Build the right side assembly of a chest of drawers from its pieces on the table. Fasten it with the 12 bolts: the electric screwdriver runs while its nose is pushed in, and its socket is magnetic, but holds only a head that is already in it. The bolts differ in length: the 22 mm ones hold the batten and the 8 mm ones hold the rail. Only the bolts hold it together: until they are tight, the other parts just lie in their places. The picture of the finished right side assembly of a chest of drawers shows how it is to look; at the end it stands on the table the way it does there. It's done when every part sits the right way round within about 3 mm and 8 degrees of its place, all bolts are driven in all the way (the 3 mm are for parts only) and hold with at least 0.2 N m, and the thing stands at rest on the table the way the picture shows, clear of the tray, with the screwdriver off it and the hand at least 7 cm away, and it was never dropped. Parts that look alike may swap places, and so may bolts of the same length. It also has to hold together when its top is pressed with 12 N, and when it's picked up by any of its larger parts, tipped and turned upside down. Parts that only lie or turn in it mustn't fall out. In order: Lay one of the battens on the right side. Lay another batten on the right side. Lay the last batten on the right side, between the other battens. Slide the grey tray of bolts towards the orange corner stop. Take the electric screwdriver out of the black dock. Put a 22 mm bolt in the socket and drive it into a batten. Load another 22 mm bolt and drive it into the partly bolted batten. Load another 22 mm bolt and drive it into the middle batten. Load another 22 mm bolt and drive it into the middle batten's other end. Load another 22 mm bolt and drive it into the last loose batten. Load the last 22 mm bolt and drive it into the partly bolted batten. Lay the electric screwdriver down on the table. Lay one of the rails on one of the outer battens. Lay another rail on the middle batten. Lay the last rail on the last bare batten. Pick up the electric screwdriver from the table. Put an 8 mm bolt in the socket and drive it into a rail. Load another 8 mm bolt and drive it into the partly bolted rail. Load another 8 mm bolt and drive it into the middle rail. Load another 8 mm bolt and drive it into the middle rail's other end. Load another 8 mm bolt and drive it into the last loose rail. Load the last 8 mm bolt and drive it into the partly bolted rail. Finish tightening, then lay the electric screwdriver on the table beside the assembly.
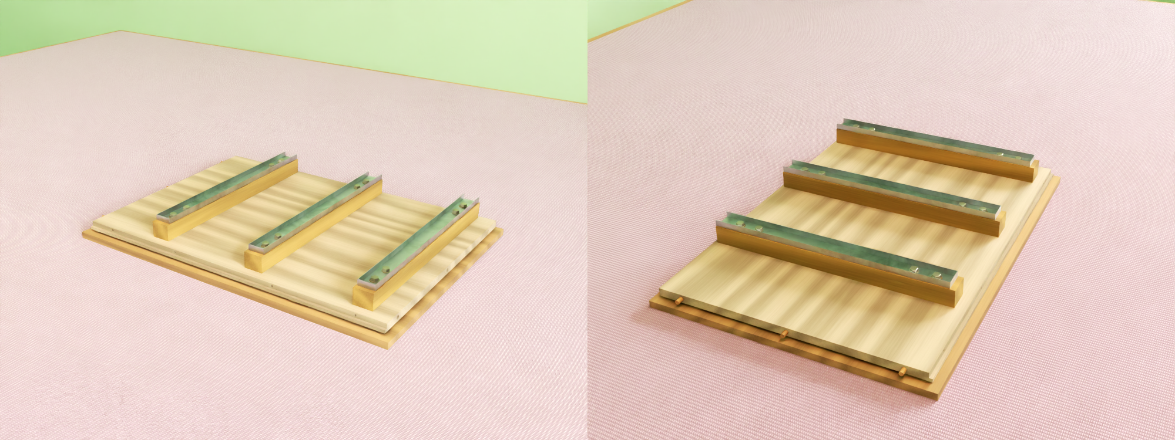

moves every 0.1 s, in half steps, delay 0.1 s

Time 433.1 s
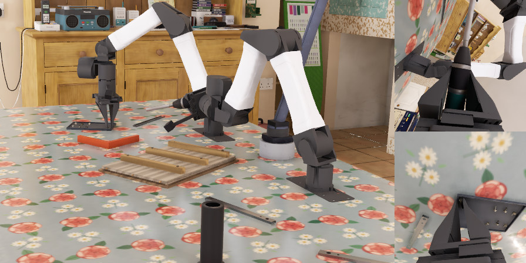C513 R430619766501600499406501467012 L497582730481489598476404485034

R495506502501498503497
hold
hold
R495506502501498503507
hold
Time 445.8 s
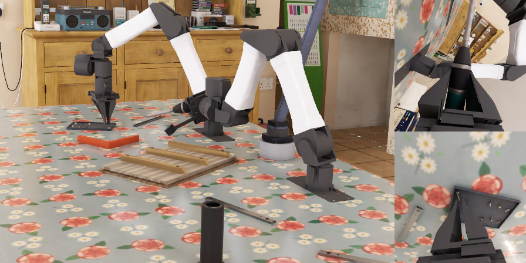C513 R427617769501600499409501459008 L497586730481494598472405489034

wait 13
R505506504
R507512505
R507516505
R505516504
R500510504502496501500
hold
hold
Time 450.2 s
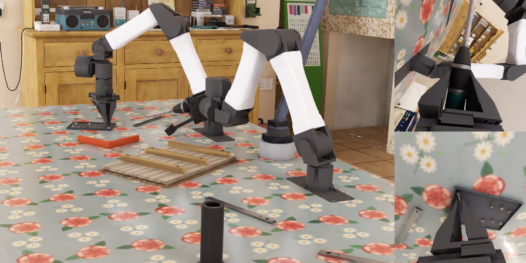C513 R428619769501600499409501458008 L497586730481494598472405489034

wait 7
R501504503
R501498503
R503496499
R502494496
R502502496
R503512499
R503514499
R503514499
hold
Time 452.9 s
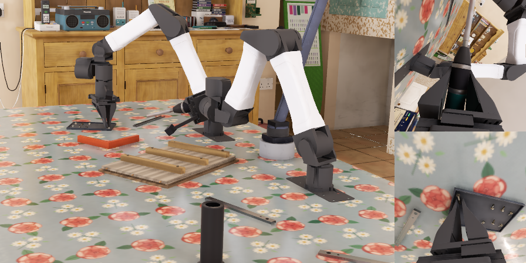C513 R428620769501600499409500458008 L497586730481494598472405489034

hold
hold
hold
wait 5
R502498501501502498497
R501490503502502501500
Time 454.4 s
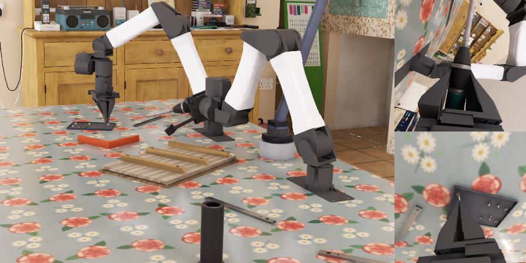C513 R427615768499600500410499456001 L497586730481494598472405489034

R549470436495456502500
R556480430495448502500
R558484429494444504500
R559486432493442506500
R562486437494442508500
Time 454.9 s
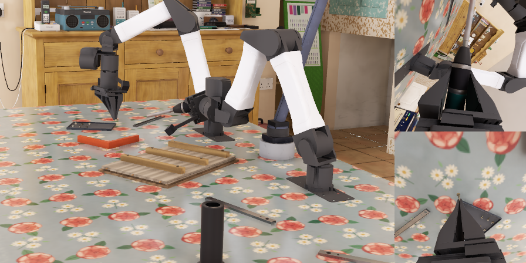C513 R436610756498600497425497434001 L497586730481494598472405489034

R561488443493442510500
R559488447493444510500
R554490454494448508500
R553488462493456506500
R549484471494466504500
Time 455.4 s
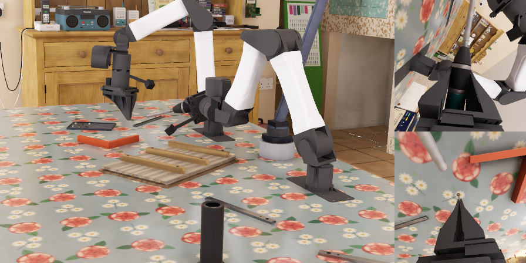C513 R448608745495600494450492414001 L497586730481494598472405489034

R539482480
R530482487497488501500
R521488492
hold
hold
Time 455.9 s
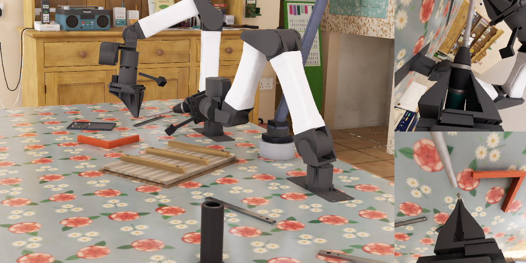C513 R454605742494599491460490409001 L497586730481494598472405489034

hold
hold
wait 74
R503500499498498495500
R501502498495498491500
R501504498493498486500
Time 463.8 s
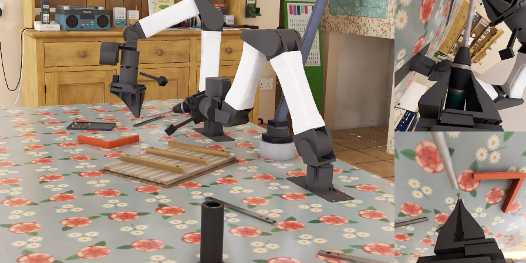C513 R454605742495600491460490409001 L497586730481494598472405489034

R503504497491498485500
R505502498
hold
hold
hold
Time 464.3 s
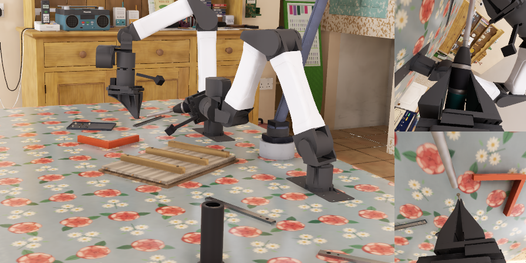C513 R454606742501599489459490409001 L497586730481494598472405489034

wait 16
R507498494
R514494487
R522492483
R527490483
R527490488
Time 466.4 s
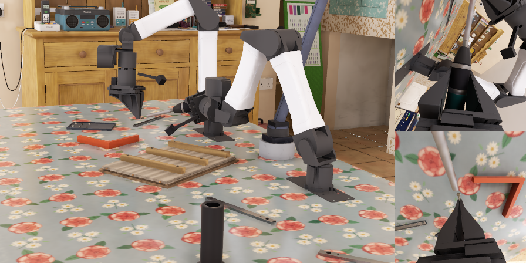C513 R456606741501599488461489408001 L497586730481494598472405489034

R524490490
R520490493
R513488495
R510488496
R510488496
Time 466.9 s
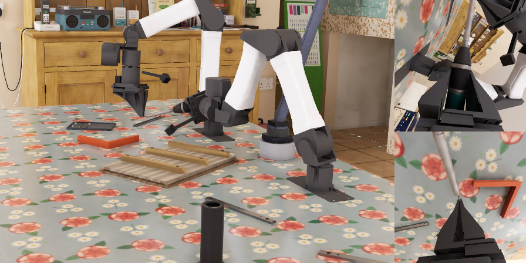C513 R458604740500599488461489409001 L497585730481494598472405489034

R510486496
R512486497
hold
R512490497
hold
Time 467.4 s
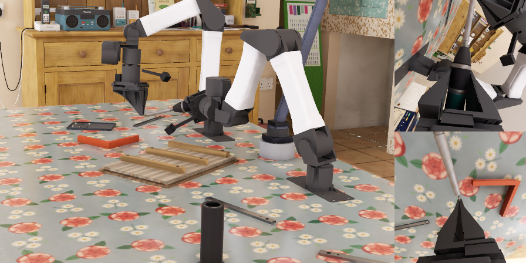C513 R458603740500599489461489408001 L497585730481493598473405488034

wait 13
R513494495496500494500 L498470499
R525492491496498479500 L492474494508494508500
R542492488498494460500 L481480490506488507500
R547494485497494446500 L479482489505486504500
R549492486497492440500
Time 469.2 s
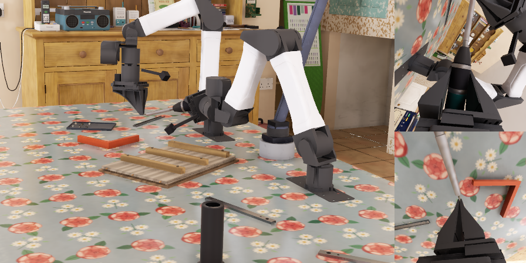C513 R458603740503599489461491408001 L496585730480493598473404487034

R547488487486498451500
R541484489472504469500
R541480489459512485500
R539480486450514496500 L484474491
R533480484444514504500
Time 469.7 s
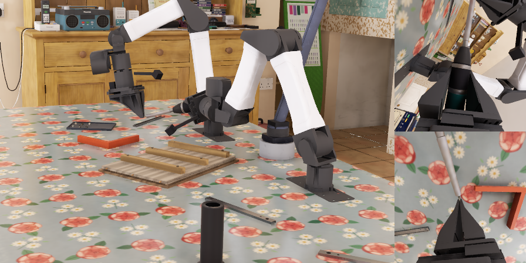C513 R459604740519597483459493409001 L496586730479494598472405488034

R528480481440514507500
R525480478442512508500
R523480477444510509500
R521480476456506505500
hold
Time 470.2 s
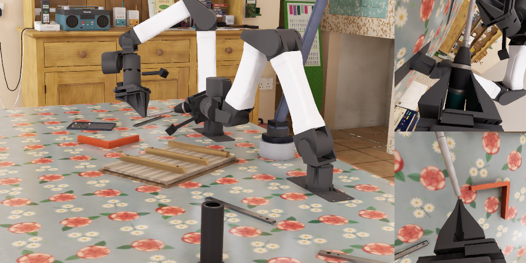C513 R460604740506590457452464420001 L497586730481494598472405489034

hold
hold
R526480480485498489500
hold
R529482484
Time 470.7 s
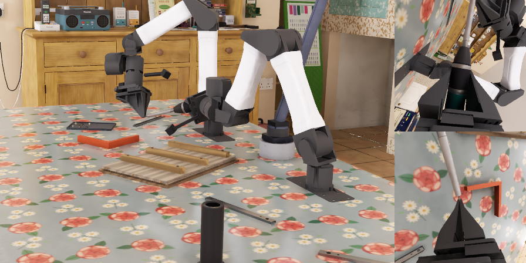C513 R459604740500586449454455424001 L496586730480494598472405488034

hold
hold
R529482484
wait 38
R515490491492500492500 L490470493509494508500
R497498497497500501525 L500466500511500511500
R492500499498500504500 L504464502511502511500
hold
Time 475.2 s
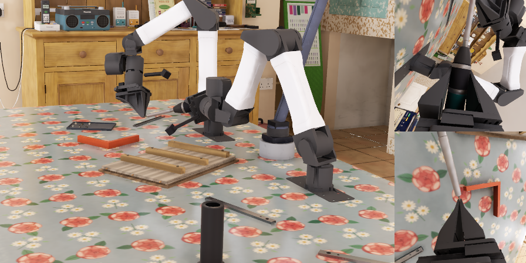C513 R459604740500586448454454424005 L496586730480494598473405488034

hold
hold
R498492504500500500500 L499464497
R505486509503500499500 L497464497511500511500
R505478513503496497500 L497464497
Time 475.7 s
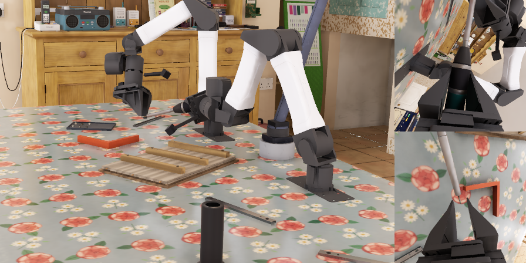C513 R458604740499586449454454424026 L496585730480494598473405488034

R504472517504492500500 L496464498
R496474516507484505500 L494460499509498508500
R488482508507476509500 L489456500511494505500
R478492500506468516500 L477452503510490496500
R469498491508462521500 L465446507511484485500
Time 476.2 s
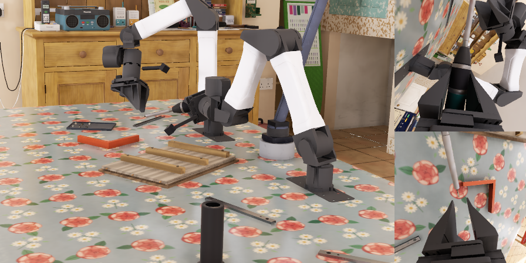C513 R456599741499587450461454421026 L496585730480494598472405488034

R463502489507460525500 L449440507511478474500
R460504487508458527500 L439440505509474465500
R455506488507458529500 L437444499507472457500
R454506485507458529500 L439450496507470453500
R453508482507458529500 L447456491509470449500
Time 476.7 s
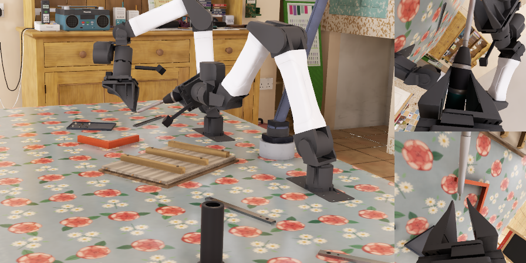C513 R450599738499588453486453413026 L487576732468495595458411481034

R455510479507458529500 L455458488509472447500
R465514470503458523500 L461460484514472447500
R478516460499458517500 L469456480516474446500
R499524447492456508500 L475454476518474447500
R518528438490456498500 L480448476521476446500
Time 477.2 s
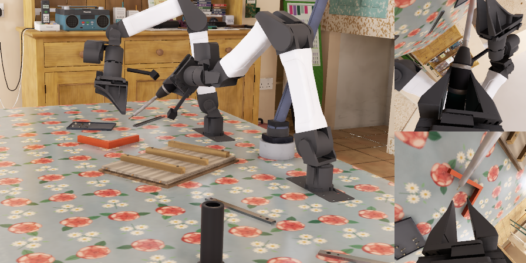C513 R444600732499589454514454412026 L480570730454505589436429471034

R532536429487456490500 L485442474524476449500
R540538426485458485503 L489440474524474449500
R548536423484458482500 L495444472524474449500
R551530422482460481491 L497446471524472449500
R557520418481462483500 L500456465517472449500
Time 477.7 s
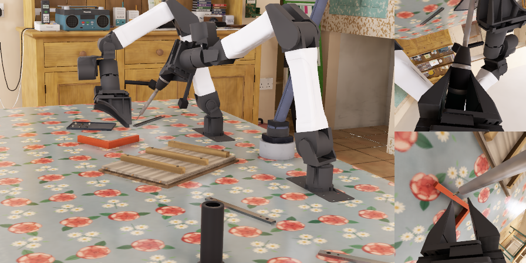C513 R450608719518585451533448421029 L478562726445512583423454455034

R563510414480464481491 L506466459514472447500
R569498410481468479500 L512474451507472447500
R575490406482472477495 L519484445504472445500
R582482409484476476500 L525492441501472446500
R587480413486478477495 L531498437499470447500
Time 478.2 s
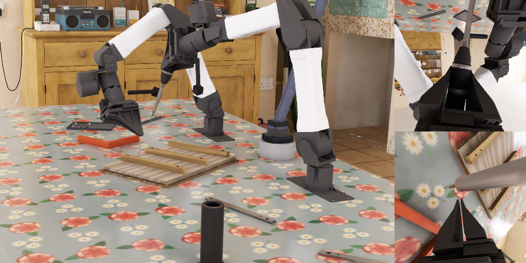C513 R462610703539578450543437435004 L479557719439526575421480442034

R580488425488482477500 L532508440498472454500
R565500439491488481500 L527516446499476462500
R545516456494492484500 L515518459
R525528472 L502514475505492489500
R510532482 L494506489507498499500
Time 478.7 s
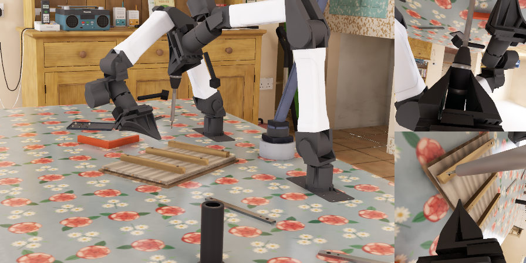C513 R475610692553570452543429444000 L484560709439545565426497432034

R500528489 L489496500
R497520492 L491484507
hold
hold
hold
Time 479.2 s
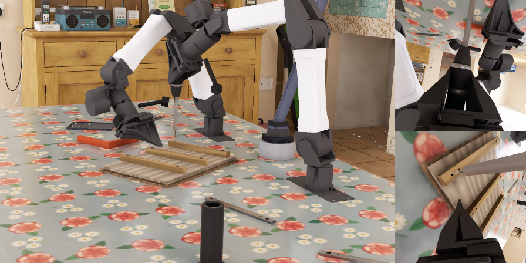C513 R475614691554569452543428445000 L484566707440549563427499432034

hold
hold
hold
hold
hold
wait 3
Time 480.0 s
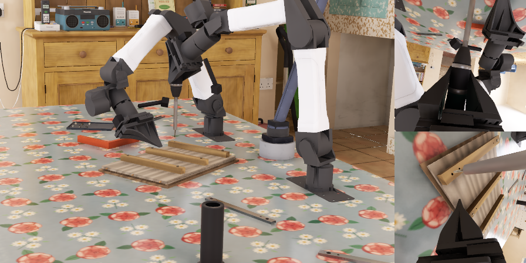C513 R475614691553569452543428445000 L484565707440548564427499432034

hold
hold
hold
hold
hold
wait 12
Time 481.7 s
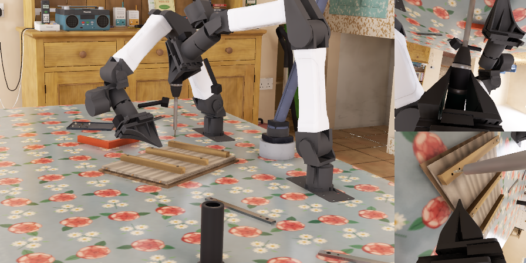C513 R475614691553569452543428445000 L484565707440548564427499432034

L488468512
L490472509
L490476504
L490478502
L490474502
hold
L489466511
